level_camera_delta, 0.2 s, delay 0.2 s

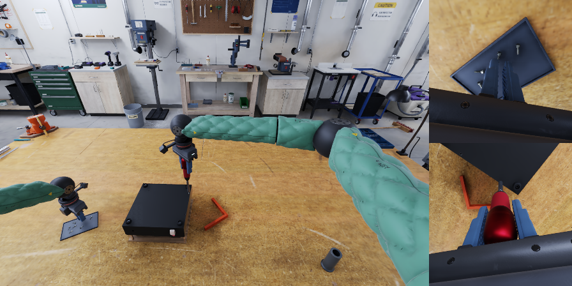R -121 533 620, 0 100 0, -70 0 71, 35. L -633 784 549, 0 100 1, 92 0 -40, 8. Camera 1575, 0 54 84, 100 0 0

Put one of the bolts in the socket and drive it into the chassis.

R500506500500500500490 L500500500500500500501
